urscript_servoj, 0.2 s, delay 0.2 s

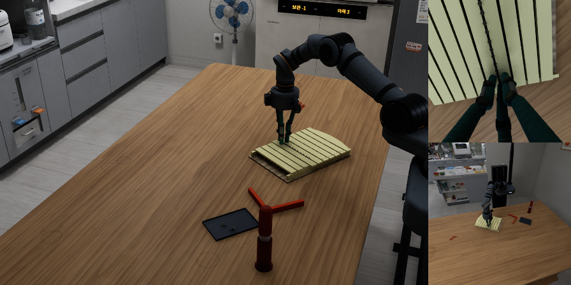R joints 31 1 59 65 -18 67 -47, 595 -327 47, -2 2 -100, 6 100 2, 14. Torso joints 710. Base. Camera 192 1249 945, 34 -80 -49, -92 -39 -2
servoj([0.5403, 0.0141, 1.0340, 1.1315, -0.3160, 1.1747, -0.8207])
rq_move(228)
set_torso([0.710])
set_base([0.000, 0.000, 0.0000])

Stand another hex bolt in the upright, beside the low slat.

servoj([0.5106, -0.0036, 0.9299, 1.2791, -0.3002, 1.0999, -0.8228])
